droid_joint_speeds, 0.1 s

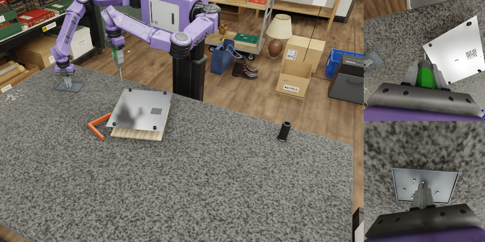R joints 93 54 51 78 -62 -61 -6, 534 -396 15, 3 2 -100, -66 75 -1, 2. L joints 82 12 105 94 -50 -131 118, 440 -39 258, -1 1 -100, 18 98 1, 33. Torso joints 769. Base. Camera 1252 940 919, -62 -45 -65, -60 80 1

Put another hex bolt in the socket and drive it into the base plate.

[-0.16, -0.08, 0.03, -0.13, -0.02, 0.13, -0.07, 0.98, -0.15, -0.66, 0.04, -0.57, -0.29, -0.02, 0.04, 0.75, 0.074, 0.000, 0.000, 0.00]
